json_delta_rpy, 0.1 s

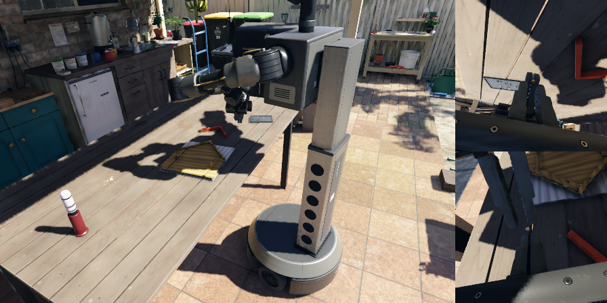R 406 -15 99, -33 69 -64, 91 42 -1, 2. L 393 9 135, 25 -53 -81, 91 42 0, 13. Base. Camera -474 1141 767, 56 -65 -51, -78 -63 -4

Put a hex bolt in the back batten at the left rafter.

{"right": {"grip": 0.00}, "left": {"position": {"x": 0.6, "y": -0.7, "z": -3.0}, "rotation": {"roll": -0.4, "pitch": -0.3, "yaw": 0.0}}}
